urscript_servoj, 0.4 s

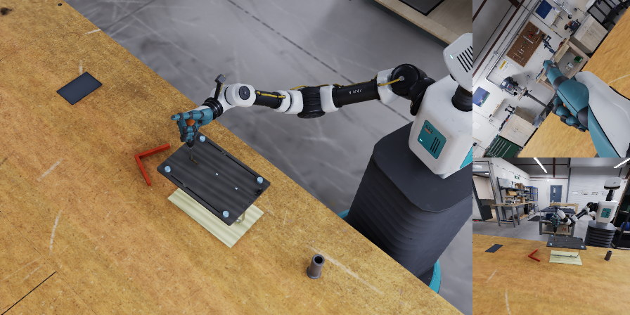R joints 47 37 78 84 -40 48, 705 -367 363, 51 86 7, 86 -52 4, 0, tips 64 96 80, 22 31 65, 5 28 63, -11 30 66, -28 38 70. Torso joints 287. Base. Camera 1193 520 1703, -35 -47 -81, -84 54 5
servoj([0.8143, 0.6391, 1.3560, 1.4653, -0.6981, 0.8314])
rq_move(255)
set_thumb([0.064, 0.096, 0.080])
set_index([0.022, 0.031, 0.065])
set_middle([0.005, 0.028, 0.063])
set_ring([-0.011, 0.030, 0.066])
set_little([-0.028, 0.038, 0.070])
set_torso([0.287])
set_base([0.000, 0.000, 0.0000])

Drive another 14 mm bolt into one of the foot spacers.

servoj([0.8175, 0.6514, 1.3486, 1.5070, -0.7067, 0.8129])
set_thumb([0.064, 0.096, 0.079])
set_index([0.022, 0.035, 0.062])
set_middle([0.005, 0.033, 0.058])
set_ring([-0.011, 0.032, 0.061])
set_little([-0.028, 0.038, 0.069])
